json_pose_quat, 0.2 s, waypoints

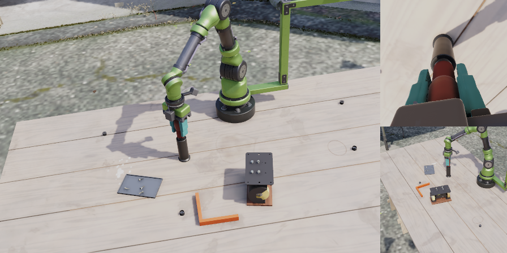R 243 -252 144, 0 0 -100, -72 -69 0, 35. Camera 1516 -245 1210, -77 2 -64, 11 99 -11
{"arm": {"position": [0.243, -0.252, 0.144], "rotation": [0.000, 0.919, -0.394, 0.001], "gripper": 0.035}}

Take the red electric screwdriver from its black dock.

{"arm": {"position": [0.242, -0.251, 0.157], "rotation": [0.001, 0.919, -0.394, 0.000], "gripper": 0.025}}
